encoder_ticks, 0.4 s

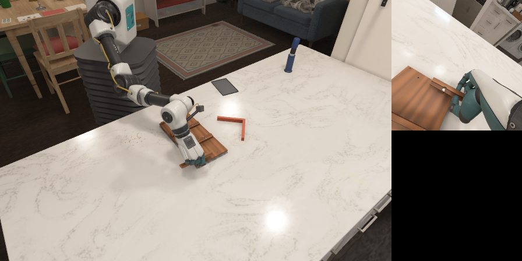R joints 44 36 57 23 -71 25, 571 -569 41, -2 18 -98, 75 -64 -14, 4, tips 18 33 106, 18 60 108, 7 45 63, -10 43 56, -22 41 51. Torso joints 276. Base. Camera 756 -1247 832, -19 72 -67, 97 25 -1
2545,2458,2702,2306,1239,2329,4,18,33,106,18,60,108,7,45,63,-10,43,56,-22,41,51,276,0,0,2048

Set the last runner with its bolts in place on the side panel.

2609,2388,2640,2271,1251,2360,0,18,37,104,19,55,106,7,45,63,-10,42,56,-21,41,52,276,0,0,2048
